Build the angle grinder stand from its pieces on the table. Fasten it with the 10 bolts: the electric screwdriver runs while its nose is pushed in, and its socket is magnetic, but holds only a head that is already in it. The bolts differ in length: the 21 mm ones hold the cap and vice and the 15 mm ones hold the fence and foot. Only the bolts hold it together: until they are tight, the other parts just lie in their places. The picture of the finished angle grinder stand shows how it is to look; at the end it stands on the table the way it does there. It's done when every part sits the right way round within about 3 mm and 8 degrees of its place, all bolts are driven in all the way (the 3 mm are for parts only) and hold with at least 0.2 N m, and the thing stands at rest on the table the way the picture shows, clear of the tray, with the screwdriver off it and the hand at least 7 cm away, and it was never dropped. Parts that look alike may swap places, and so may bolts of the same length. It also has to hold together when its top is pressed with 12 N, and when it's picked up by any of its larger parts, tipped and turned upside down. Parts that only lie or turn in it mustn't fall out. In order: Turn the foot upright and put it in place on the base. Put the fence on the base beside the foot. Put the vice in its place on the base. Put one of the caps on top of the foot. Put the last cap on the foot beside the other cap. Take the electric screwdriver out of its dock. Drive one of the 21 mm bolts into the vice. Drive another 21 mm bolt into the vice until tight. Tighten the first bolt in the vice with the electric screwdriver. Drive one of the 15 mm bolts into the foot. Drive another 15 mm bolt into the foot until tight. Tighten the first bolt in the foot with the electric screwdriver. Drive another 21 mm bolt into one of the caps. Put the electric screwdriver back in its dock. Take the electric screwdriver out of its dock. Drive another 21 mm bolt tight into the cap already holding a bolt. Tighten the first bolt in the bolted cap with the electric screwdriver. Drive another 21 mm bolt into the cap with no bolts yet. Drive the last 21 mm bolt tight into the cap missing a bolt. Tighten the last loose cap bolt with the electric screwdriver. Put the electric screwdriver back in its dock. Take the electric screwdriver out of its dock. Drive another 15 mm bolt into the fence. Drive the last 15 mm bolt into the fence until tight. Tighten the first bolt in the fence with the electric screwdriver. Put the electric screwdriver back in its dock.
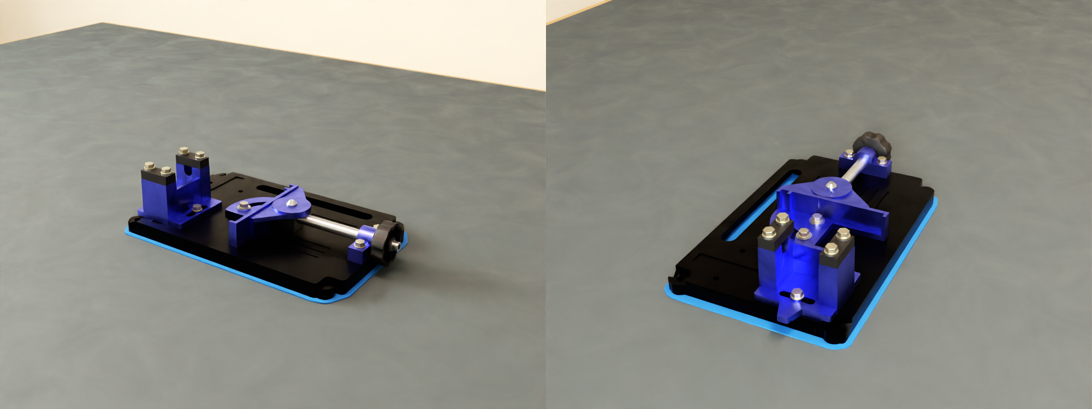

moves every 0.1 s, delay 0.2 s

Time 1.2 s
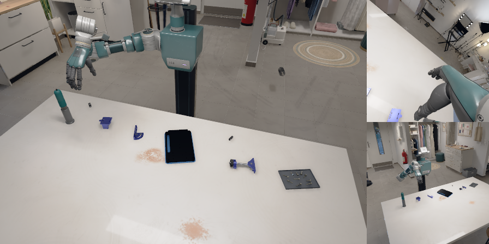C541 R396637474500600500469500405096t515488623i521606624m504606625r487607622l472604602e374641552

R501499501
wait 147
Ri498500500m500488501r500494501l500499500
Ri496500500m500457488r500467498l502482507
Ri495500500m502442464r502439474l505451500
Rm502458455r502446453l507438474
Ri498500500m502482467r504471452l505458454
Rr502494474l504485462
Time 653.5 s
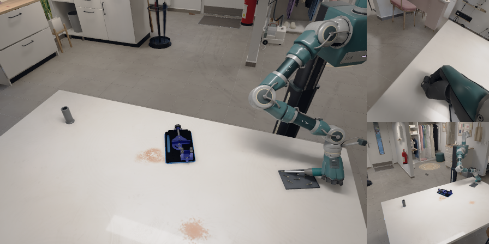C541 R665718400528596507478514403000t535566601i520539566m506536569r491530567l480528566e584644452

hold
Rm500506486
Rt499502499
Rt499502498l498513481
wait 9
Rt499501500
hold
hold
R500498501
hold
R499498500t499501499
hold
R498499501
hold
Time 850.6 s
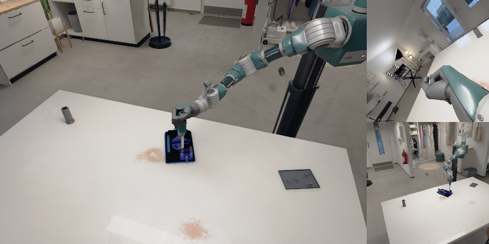C541 R496652417480510403402500521000t535565602i520540565m506537568r491530566l479529565e582645522

R501499500
hold
hold
hold
hold
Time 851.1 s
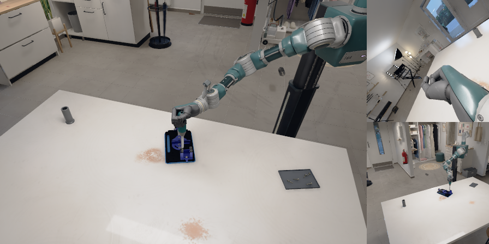C541 R496652417480510403402501521000t535565602i520540565m506537568r491530566l479529565e582644522

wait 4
R501498500
R501497500
R500496500
R500497498
R500498498500500500500
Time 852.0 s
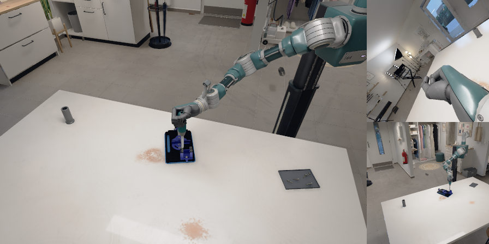C541 R496652417480510403402501521000t535565602i520540565m506537568r491530566l479529565e582644522

hold
R501500500
hold
R501501500
hold
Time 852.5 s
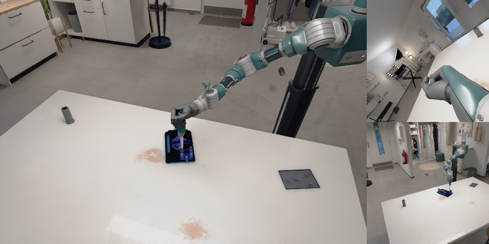C541 R496652416480509403402501521000t535565602i520540565m506537568r491530566l479529565e582645521

R502501500
R502502500
R501503500
R501499500
hold
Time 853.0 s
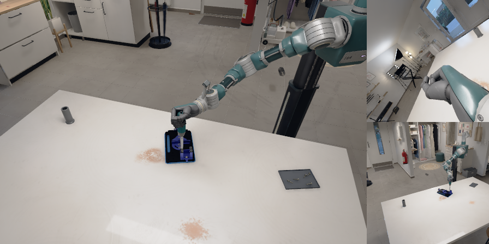C541 R496652416480509403402501521000t535565602i520540565m506537568r491530566l479529565e582645521

hold
hold
R502499500
hold
hold
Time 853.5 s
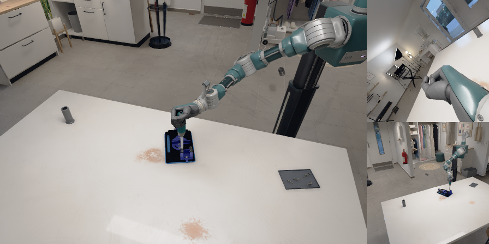C541 R496652416479510403402501521000t535565602i520540565m506537568r491530566l479529565e582645521

Ri499506493m499505487
hold
hold
R502498501
R502497501
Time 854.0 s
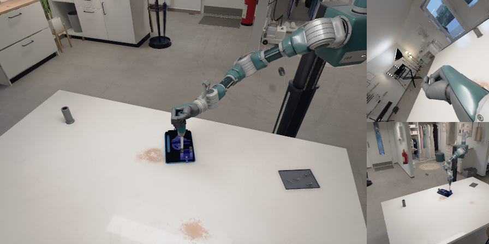C541 R496652416480509403402501521000t535565602i520540565m505537568r491530566l479529565e582645521

R501497501
R500497500
hold
R501499500m500505487
R502500500
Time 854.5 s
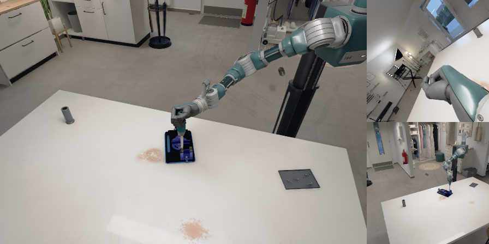C541 R495651417480509403402501521000t535565602i520540565m505537568r491530566l479529565e582645522

hold
R502500499
R501501499
hold
R501501500
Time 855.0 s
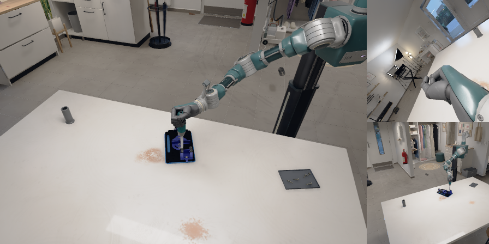C541 R496652416479509403402501521000t535565602i520540565m505537568r491530566l479529565e582645521

R501502500i500506492
R501499500
R501499501m501505487
Rl500513482
Rl499513482
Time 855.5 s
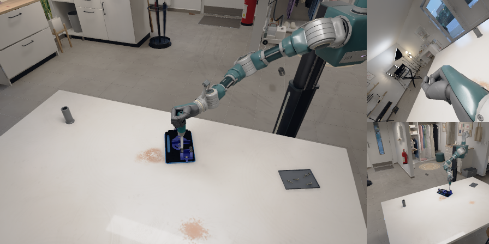C541 R495652417480510403402501521000t535565602i520540565m505537568r491530566l479529565e582645521

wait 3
Rm500505488
hold
hold
Rm499505487l498512483
hold
R501497500
hold
R501497499
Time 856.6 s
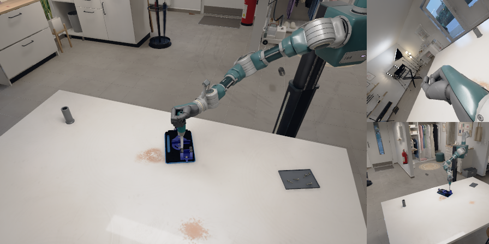C541 R495652417479509403402501521000t535565602i520540565m505537568r491530566l479528565e582645522

R502499499
R502500499l499513483
hold
R501500500
R502500500
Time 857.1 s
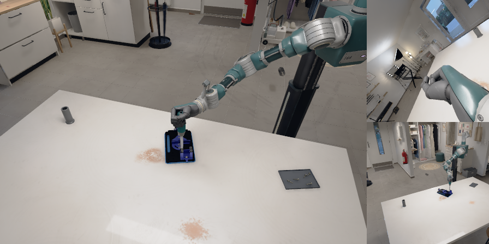C541 R495652417479509403402501521000t535565602i520540565m505537568r491530566l479529565e582645521

R502501500r499510486
hold
R501502500
R501499500m500505487
hold
hold
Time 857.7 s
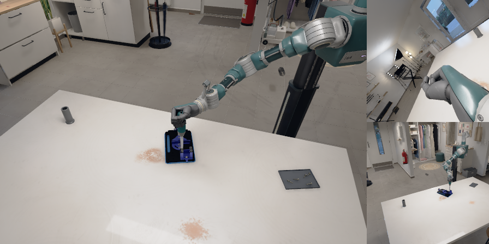C541 R496652416480509403402501521000t535565602i520540565m505537568r491530566l479529565e582645521

R502499500
hold
hold
hold
hold
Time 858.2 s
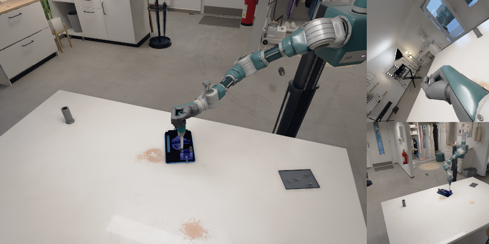C541 R496652417480509403402501521000t535565602i520540565m505537568r491530566l479529565e582645521

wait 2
R502498500
R502497501
R502495500
R501493500
R501493499
R501495499e499501497
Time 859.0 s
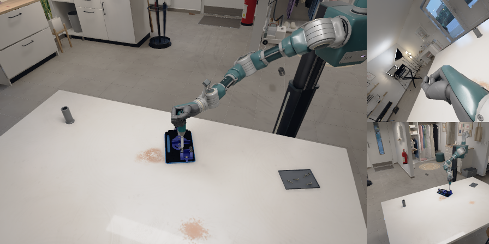C541 R496651417479509403402501521000t535565602i520540565m505537568r491530566l479529565e582645522

hold
R502498500
hold
hold
hold
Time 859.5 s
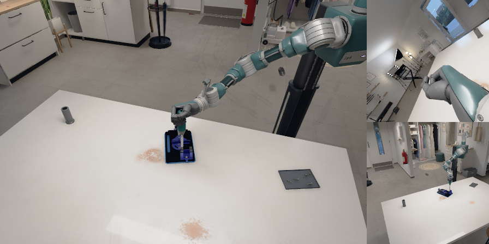C541 R496650417479509403402501521000t535565602i520540565m505537568r491530566l479529565e583645522

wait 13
Rm501505488
hold
Rl499512482
hold
hold
Rm500505488
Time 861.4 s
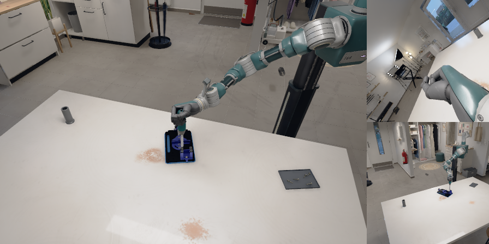C541 R496650417479509403402501521000t535565602i520540565m506537568r491530566l479528565e583645522

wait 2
Rm499505487
R501499499
R500499499
hold
R501500499
R501502500
R501503500
R501502500
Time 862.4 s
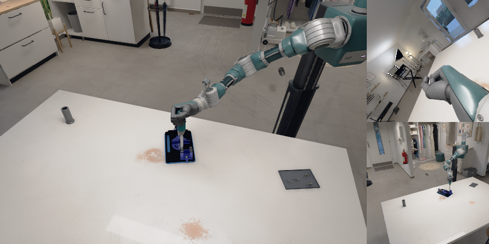C541 R495650416480509403402501521000t535565602i520540565m505537568r491530566l479528565e583646521

R502501500l499513483e498499498
R502501500e498498498
R502501500e497498499
Re497497499
R501501500e497497499
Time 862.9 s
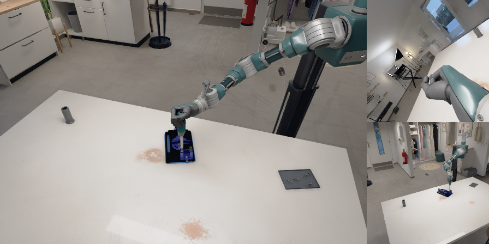C541 R495651417479509403402501521000t535565602i520540565m505537568r491530566l479529565e583647521

Re497497498
R502501500m500505487e497498499
R502502500e498499498
R501499500
R501499501i499506493
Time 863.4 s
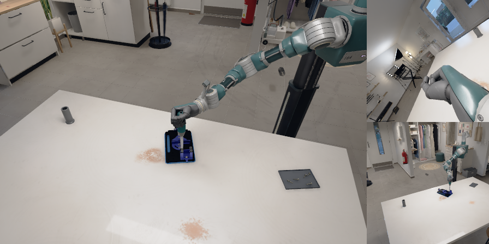C541 R496652416480509403402501521000t535565602i520540565m505537568r491530566l479529565e583646521

hold
hold
hold
hold
hold
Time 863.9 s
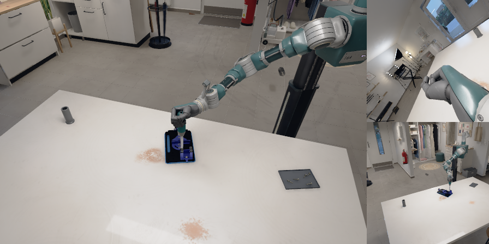C541 R496652417480509403402501521000t535565602i520540565m505537568r491530566l479529565e583646521

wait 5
Re498499499
R502498500
hold
R501497499
hold
R501498499l498512483
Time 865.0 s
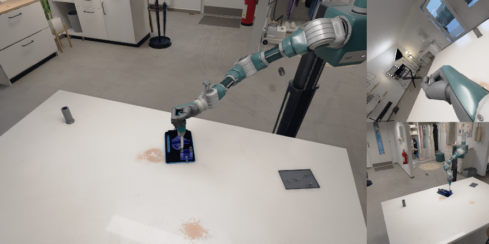C541 R496652417479509403402501521000t535565602i520540565m505537568r491530566l479529565e583646521

R501500500
hold
R501500500
R502500500e498499498
R502501500e498499498
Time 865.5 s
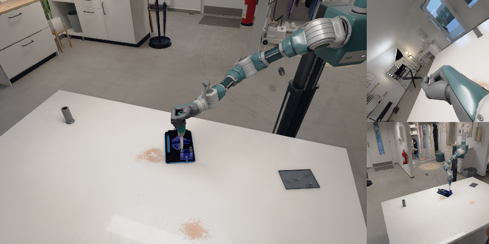C541 R495652417479509403402501521000t535565602i520540565m505537568r491530566l479528565e583646521

Rl499513483e498499497
R501499500i500506492
hold
hold
Rm501505488
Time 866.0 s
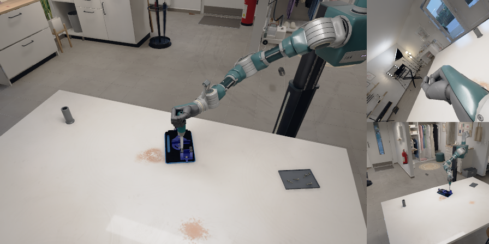C541 R496652417480509403402501521000t535565602i520540565m505537568r491530566l479529565e583646521

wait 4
Rm500505487
Rl499513482
hold
R502499500m499505488
R502498500e497498499
Ri499506492
R501497500
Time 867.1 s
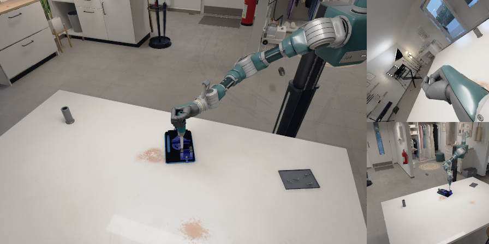C541 R496652417480509403402501521000t535565602i520540565m505537568r491530566l479529565e583646521

R501497499
R502498498
hold
R502501499
Rm500505487e498499498
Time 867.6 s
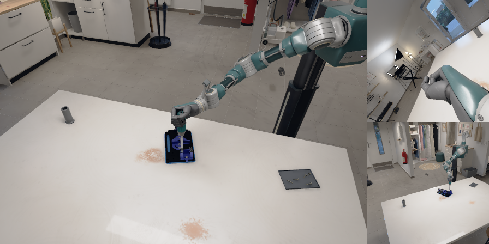C541 R496651416480509403402501521000t535565602i520540565m505537568r491530566l479529565e583646521

R501501500e497499498
R501501500e497498498
Re497498498
R501502501e498499498
R501499500
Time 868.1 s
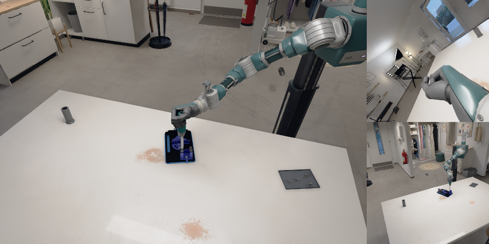C541 R496652416480509403402501521000t535565602i520540565m505537568r491530566l479529565e583646521

Rl499512483
hold
R502499501
Ri500506492
hold
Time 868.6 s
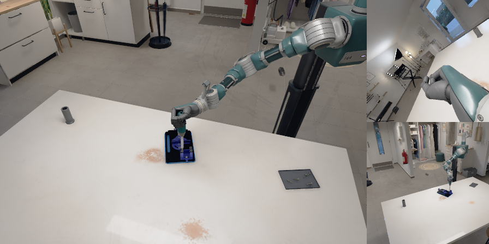C541 R496652416479510403402501521000t535565602i520540565m505537568r491530566l479529565e582646521

hold
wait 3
Rl498512483
hold
hold
R501497500
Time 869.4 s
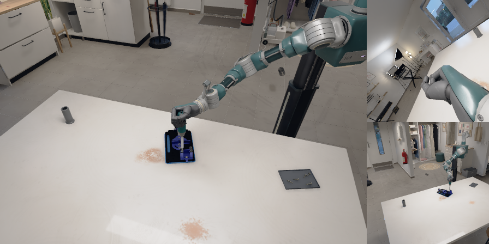C541 R496652417479509403402501521000t535565602i520540565m505537568r491530566l479528565e583646521

Rl499513483
R501497499
R501499499
R501500499
hold
R502500499
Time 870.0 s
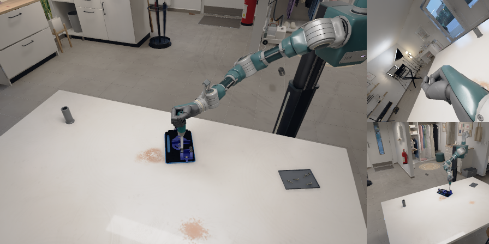C541 R496652416479509403402501521000t535565602i520540565m505537568r491530566l479529565e583646521

hold
R502501500
hold
R501499500
R501499500m500505487
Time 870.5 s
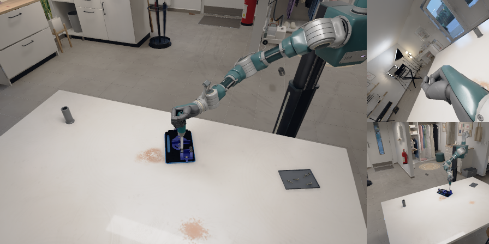C541 R496652416480509403402500521000t535565602i520540565m505537568r491530566l479529565e583646521

hold
hold
Rr498510486
hold
hold
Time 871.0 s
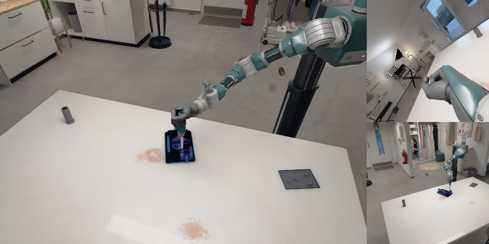C541 R496652416480509403402501521000t535565602i520540565m505537568r491530566l479529565e583646521

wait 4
R502499500
R502498500r499511486
R502497500
R501496500
R500497500
R500498500
R500500500
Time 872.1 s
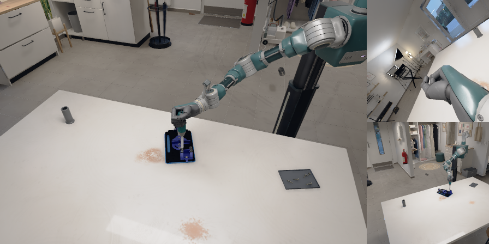C541 R496651416479509403402501521000t535565602i520540565m505537568r491530566l479529565e583646521

R501500500l499512482
R501501500
R502501500
hold
R502501500
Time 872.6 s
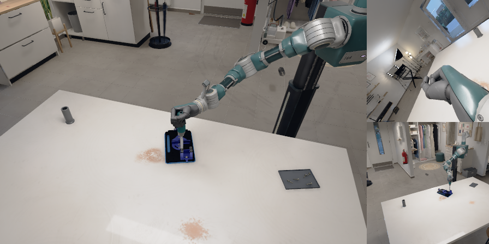C541 R495652416479509403402501521000t535565602i520540565m505537568r491530566l479528565e583646521

Re498500497
R501499500
hold
hold
R502499500
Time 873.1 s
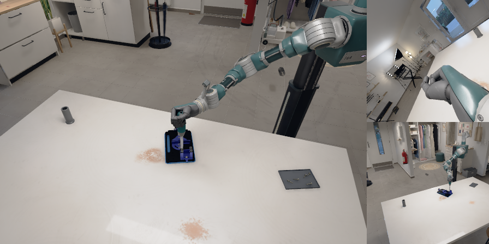C541 R495652417480509403402501521000t535565602i520540565m506537568r491530566l479528565e583646521

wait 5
Rl499513483
hold
hold
R501498500
R501497500
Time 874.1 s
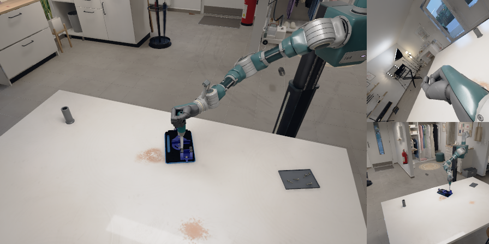C541 R496652417480509403402501521000t535565602i520540565m506537568r491530566l479529565e583646521

R501496500r499511486
R502497499
hold
R501500499
R501500500
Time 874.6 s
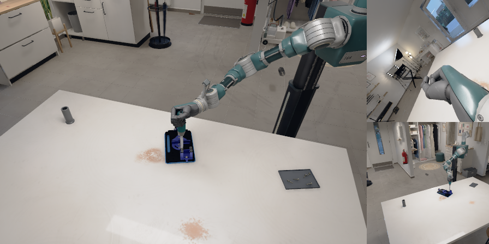C541 R496651416480509403402501521000t535565602i520540565m506537568r491530566l479529565e583646521

R501500500
R502500500
Re498499498
R502501500e498499498
Re498499498
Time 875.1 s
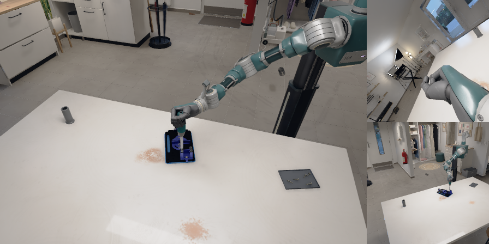C541 R496652417479509403402501521000t535565602i520540565m506537568r491530566l479529565e583646521

R501502499501500500500i499506493m500505488e497499497
R501499500
hold
hold
hold
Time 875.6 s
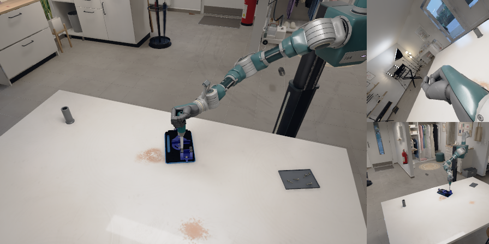C541 R496652416480510403402500521000t535565602i520540565m506537568r491530566l479529565e583646521

hold
hold
Rl498512483
hold
hold
hold
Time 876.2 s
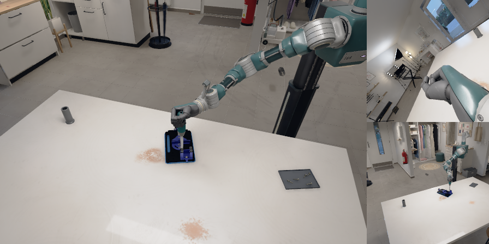C541 R496652417479509403402501521000t535565602i520540565m506537568r491530566l479528565e583646521

hold
R502498500e498498498
R502497500l499513483e497498499
R501497499
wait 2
R501499500
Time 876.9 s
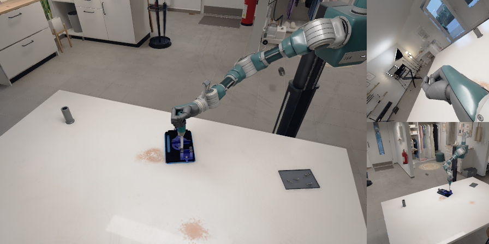C541 R495651416479509403402500521000t535565602i520540565m506537568r491530566l479529565e583646521

R501500500
Ri500506492
R501500500
R502500500
R502501500e498499497
Rm499505487e498499497
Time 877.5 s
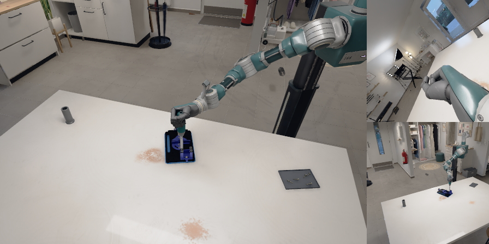C541 R495652416479509403402500521000t535565602i520540565m506537568r491530566l479529565e583646521

R501503499e498499496
R501504499e498500496
R501499500
R501498501
hold
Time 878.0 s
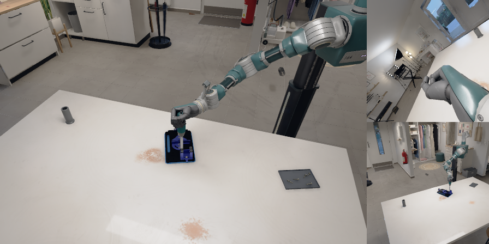C541 R496652416480510403402500521000t535565602i520540565m505537568r491530566l479529565e582646521

Rm500505487
hold
R502499500
hold
hold
hold
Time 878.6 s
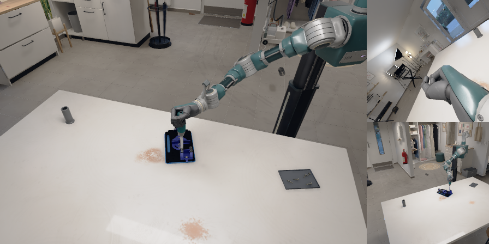C541 R495652417479510403402500521000t535565602i520540565m505537568r491530566l479529565e583646521

hold
R502498500
R502497500
R501496500l499513482
R501497498
Rl500513482
R502500499l499513482
